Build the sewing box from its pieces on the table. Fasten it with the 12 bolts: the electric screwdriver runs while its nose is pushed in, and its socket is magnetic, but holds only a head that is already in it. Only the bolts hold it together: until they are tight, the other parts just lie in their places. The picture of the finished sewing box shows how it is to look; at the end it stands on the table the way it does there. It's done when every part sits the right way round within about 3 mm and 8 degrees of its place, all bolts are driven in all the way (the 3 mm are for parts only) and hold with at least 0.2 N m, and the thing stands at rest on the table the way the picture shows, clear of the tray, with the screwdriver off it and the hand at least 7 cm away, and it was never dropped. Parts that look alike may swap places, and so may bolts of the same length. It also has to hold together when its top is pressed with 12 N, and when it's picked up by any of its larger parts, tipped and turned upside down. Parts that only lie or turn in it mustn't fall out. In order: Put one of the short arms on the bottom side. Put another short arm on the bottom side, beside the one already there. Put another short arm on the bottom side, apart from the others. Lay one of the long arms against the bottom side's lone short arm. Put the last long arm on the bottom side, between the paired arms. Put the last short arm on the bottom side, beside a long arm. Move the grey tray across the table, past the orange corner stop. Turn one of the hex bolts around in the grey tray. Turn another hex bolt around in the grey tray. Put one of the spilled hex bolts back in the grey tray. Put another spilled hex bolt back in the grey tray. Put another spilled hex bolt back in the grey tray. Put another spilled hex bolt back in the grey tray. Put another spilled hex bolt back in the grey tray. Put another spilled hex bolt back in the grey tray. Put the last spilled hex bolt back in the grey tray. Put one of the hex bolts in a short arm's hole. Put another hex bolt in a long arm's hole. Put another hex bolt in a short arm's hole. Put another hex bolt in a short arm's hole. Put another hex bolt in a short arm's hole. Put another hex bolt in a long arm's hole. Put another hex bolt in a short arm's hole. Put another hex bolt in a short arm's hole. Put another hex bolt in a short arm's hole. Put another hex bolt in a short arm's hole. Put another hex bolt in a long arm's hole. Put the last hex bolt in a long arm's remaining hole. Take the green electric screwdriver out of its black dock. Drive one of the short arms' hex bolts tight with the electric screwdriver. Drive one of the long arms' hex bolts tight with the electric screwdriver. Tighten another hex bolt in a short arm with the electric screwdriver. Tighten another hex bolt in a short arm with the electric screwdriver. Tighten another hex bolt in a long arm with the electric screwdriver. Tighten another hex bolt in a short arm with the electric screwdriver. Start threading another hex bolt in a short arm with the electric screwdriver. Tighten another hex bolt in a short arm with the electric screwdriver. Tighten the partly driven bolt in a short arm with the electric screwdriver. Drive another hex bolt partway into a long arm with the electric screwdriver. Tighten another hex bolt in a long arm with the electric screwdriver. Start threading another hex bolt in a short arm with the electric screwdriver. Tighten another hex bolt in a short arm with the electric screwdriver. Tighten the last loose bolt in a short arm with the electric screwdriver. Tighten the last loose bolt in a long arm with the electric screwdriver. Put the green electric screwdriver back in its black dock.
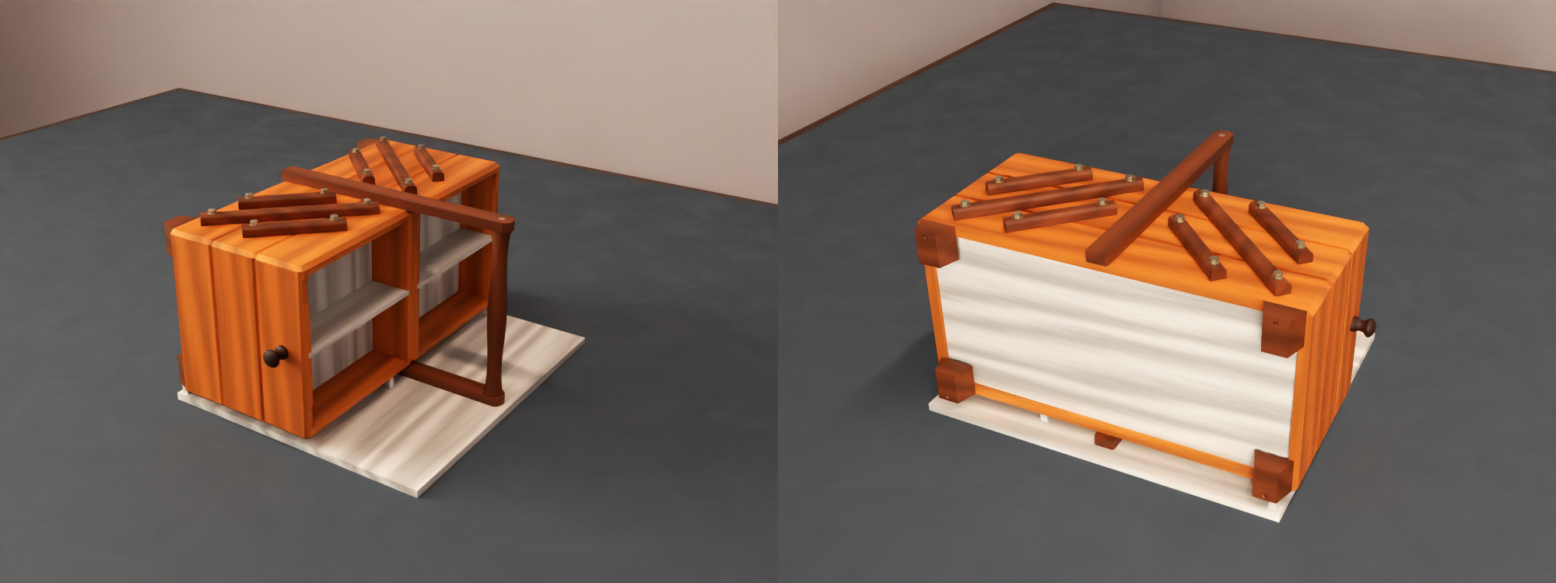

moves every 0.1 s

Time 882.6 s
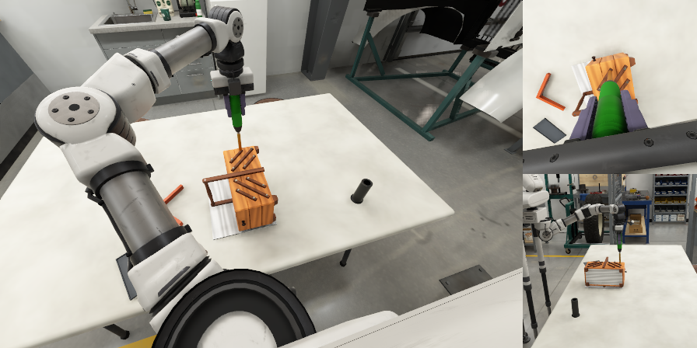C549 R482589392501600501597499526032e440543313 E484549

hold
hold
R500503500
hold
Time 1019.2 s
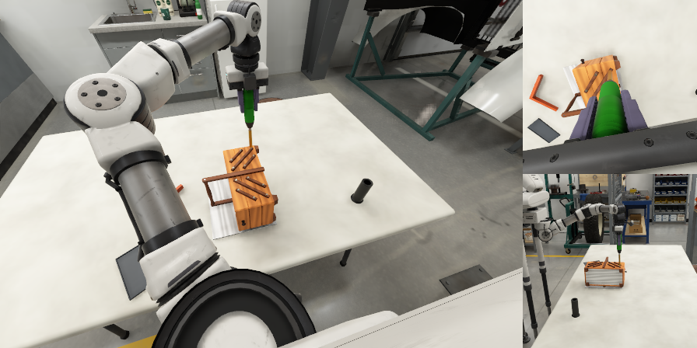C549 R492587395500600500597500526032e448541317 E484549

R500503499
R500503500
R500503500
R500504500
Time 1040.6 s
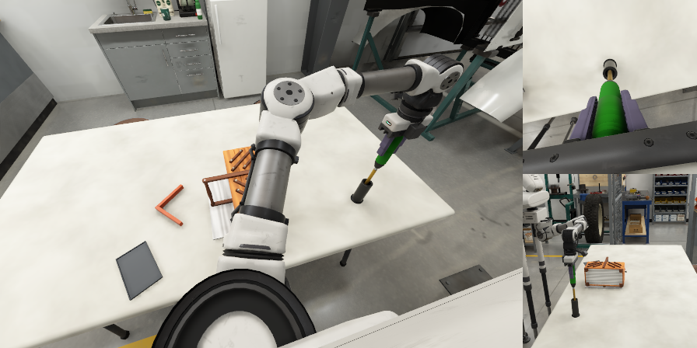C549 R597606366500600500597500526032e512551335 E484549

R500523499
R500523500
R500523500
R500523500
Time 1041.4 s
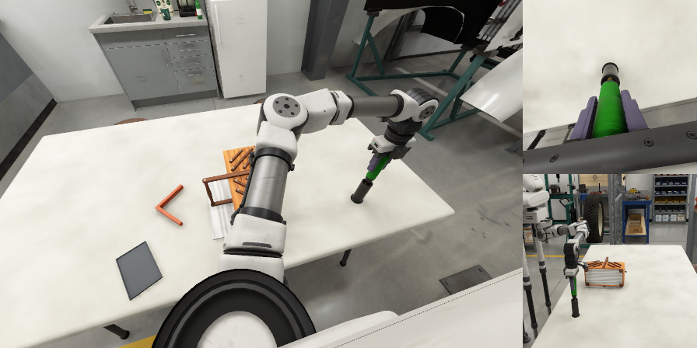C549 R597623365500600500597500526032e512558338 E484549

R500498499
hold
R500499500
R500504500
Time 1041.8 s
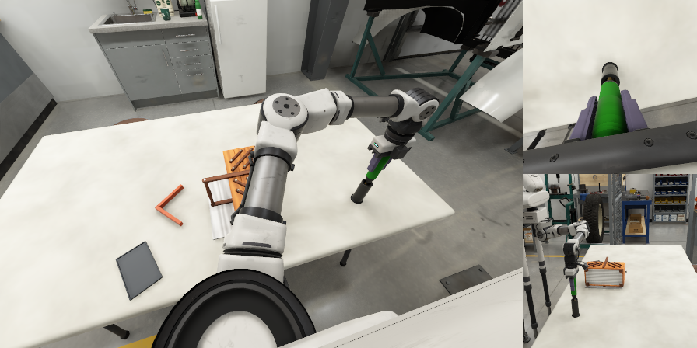C549 R597623365500600500597500526032e512558338 E484549

R501510499
R501512499
R501511499500500500530
R500506499
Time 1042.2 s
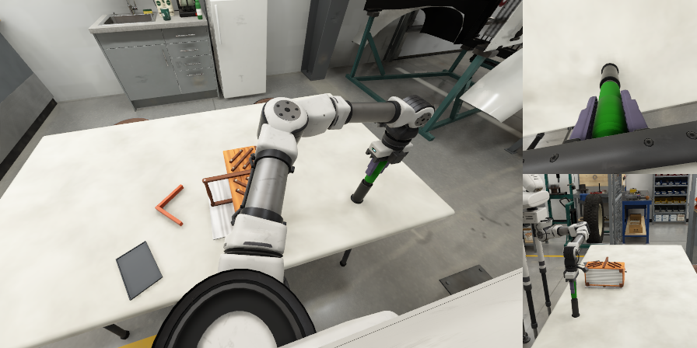C549 R598628365500600500597500526032e512561338 E484549

hold
hold
hold
hold
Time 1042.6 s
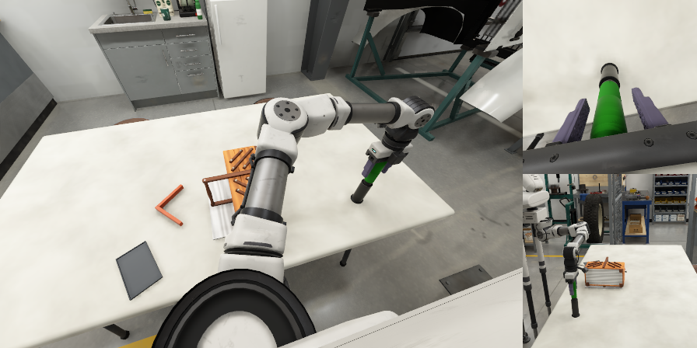C549 R598628365500600500597500526062e512561338 E484549

hold
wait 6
R500498501
R500495501
R499489500
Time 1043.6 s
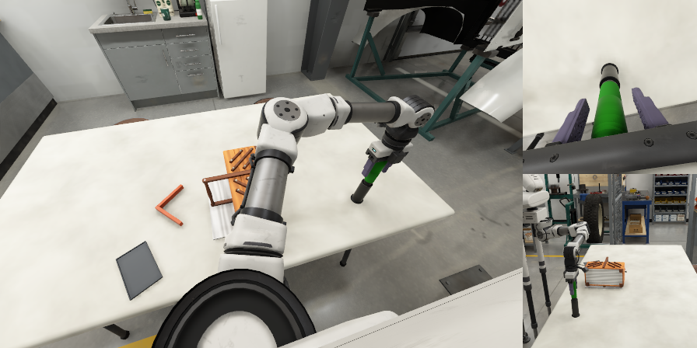C549 R598627365500600500597500526062e512560338 E484549

R499483500
R499476500
R499469500
R500461500
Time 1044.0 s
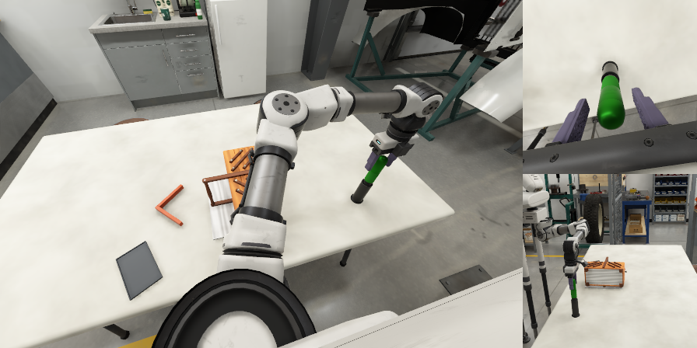C549 R597618365500600500597500526062e511556337 E484549

R500453500
R501447500
R500446499
R501447499
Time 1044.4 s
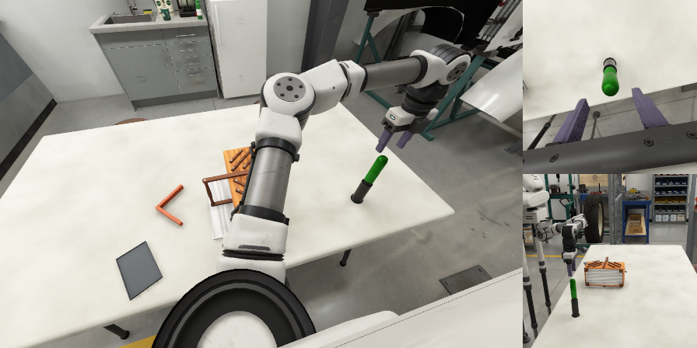C549 R597597365500600500597500526062e513546334 E484549

R501451500
R502455500
R500461500
R500467499
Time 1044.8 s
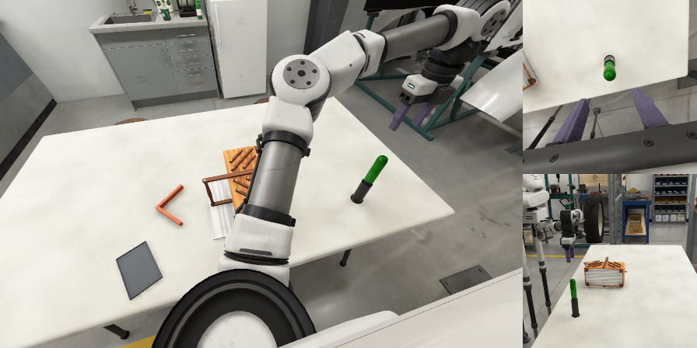C549 R598578365500600500597500526062e517539330 E484549

R500473500
R501483501
R500495501
R500508501
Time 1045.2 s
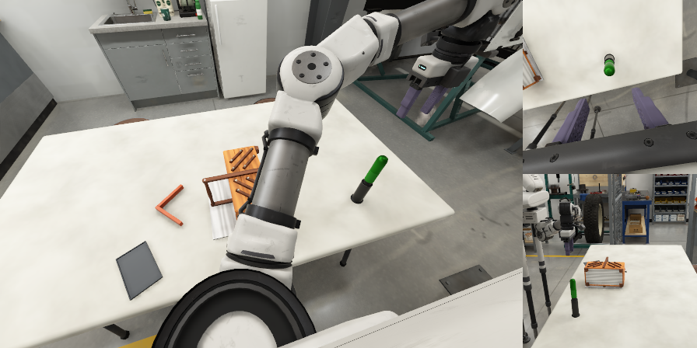C549 R598571365500600500597500526062e519536328 E484549

R499520501
R500529501
R500537501
R500538500
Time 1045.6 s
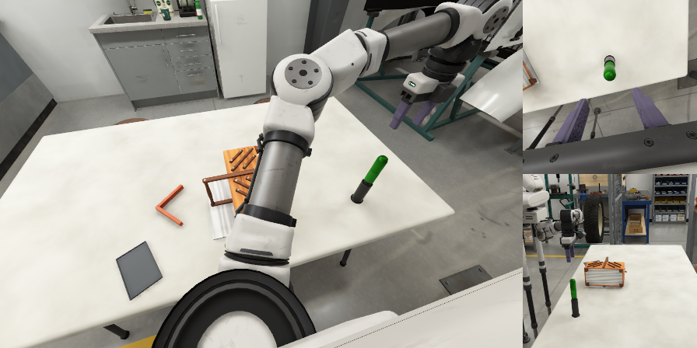C549 R598579365500600500597500526062e516540331 E484549

R499534501e492517509
R499526501
R499521500
R500516500
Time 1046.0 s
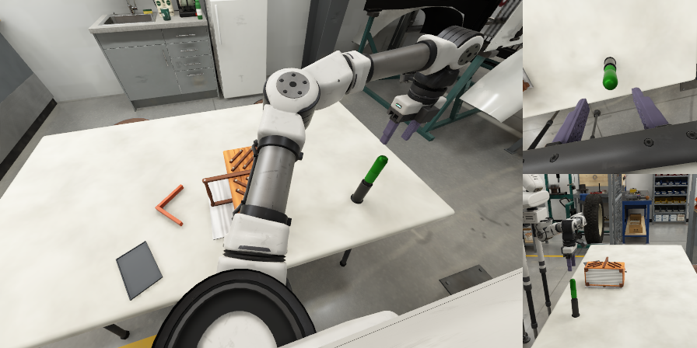C549 R598593366500600500597500526062e514546334 E484549

R500512500
R500507500
R500503500
hold
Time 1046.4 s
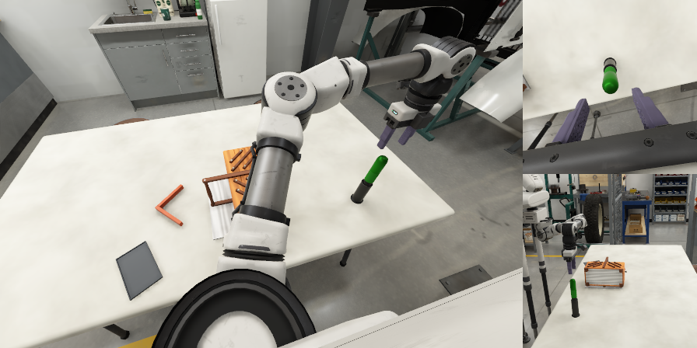C549 R597597366500600500597500526062e513547334 E484549

hold
hold
hold
hold
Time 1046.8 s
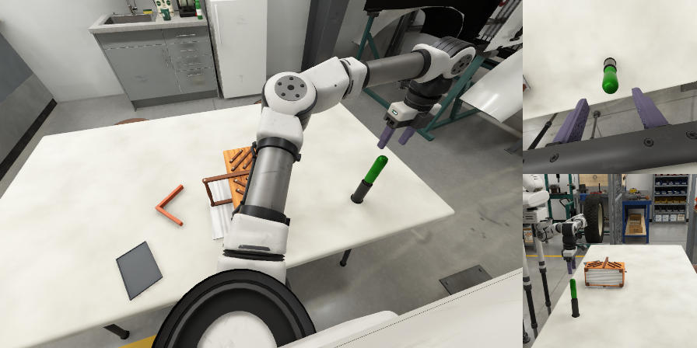C549 R598597366500600500597500526062e513547334 E484549

hold
hold
hold
hold
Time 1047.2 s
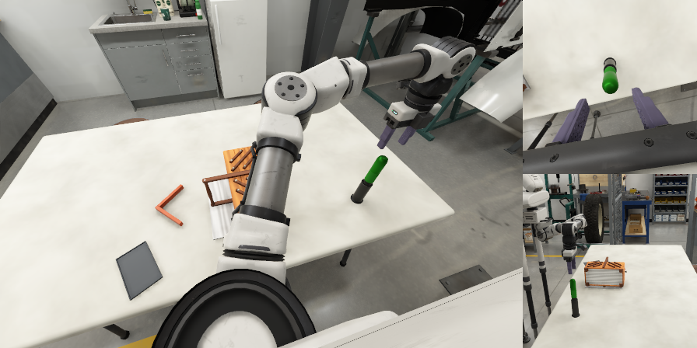C549 R598597366500600500597500526062e513547334 E484549

done
